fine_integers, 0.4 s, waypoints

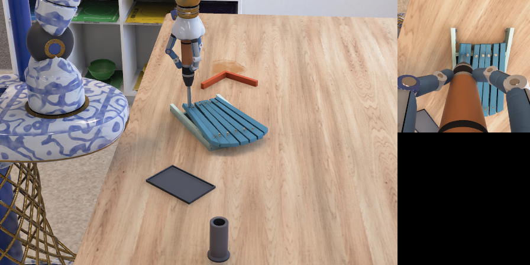R 369 248 174, 0 7 -100, 100 0 0, 29, tips 0 -24 146, 20 9 145, -16 13 144. Base. Camera 531 -1468 903, -7 87 -48, 100 8 0
36901,24803,17437,-21822,-21890,-669,2870,0,-2376,14554,2048,946,14509,-1612,1304,14361,0,0,0

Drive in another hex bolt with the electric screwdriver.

36764,24773,17855,-21788,-21858,-440,1403,0,-354,13553,-373,-497,13010,457,-263,12979,-3,2,0
